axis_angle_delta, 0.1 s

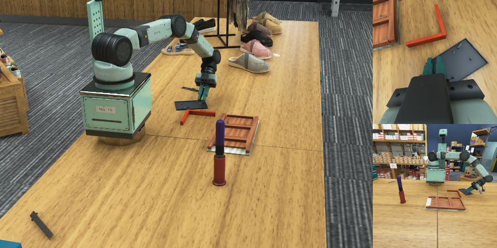R 264 365 42, -5 -74 -67, -100 7 0, 11. Camera 688 -1697 901, -21 88 -43, 97 23 -1

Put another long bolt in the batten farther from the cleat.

position: 0.0 0.0 -0.3; rotation: 0.00 0.00 -1.00 0.3
